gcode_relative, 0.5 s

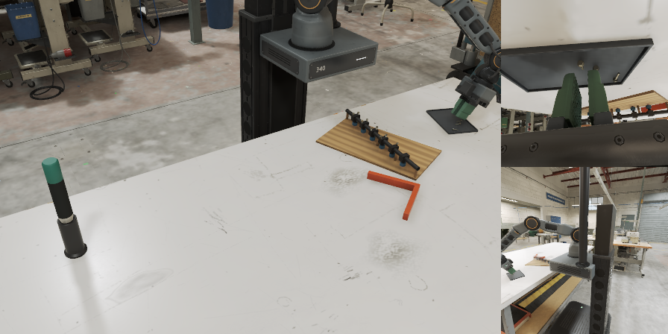R 513 244 35, -10 -46 -88, 98 -21 0, 12. Base. Camera 1317 -970 732, -71 41 -57, 50 86 -1

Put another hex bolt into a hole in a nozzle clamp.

G91 G1 X0.7 Y1.1 Z-9.4 A-0.1 B0.0 C-2.6 S12.0
